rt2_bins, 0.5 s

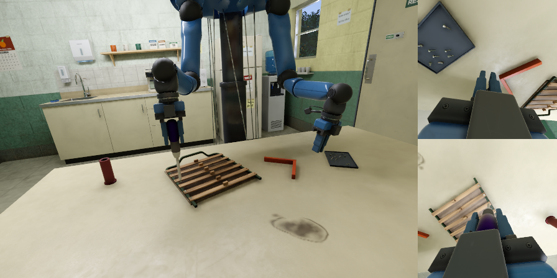R 611 -271 200, 19 4 -98, 17 -98 0, 40. L 476 274 74, -10 -20 -98, 46 -88 13, 11. Base. Camera 1224 -130 412, -94 -4 -33, -2 100 -8

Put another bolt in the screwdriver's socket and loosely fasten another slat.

0 129 127 128 128 128 128 174 125 163 114 147 110 62 226 128 128 128
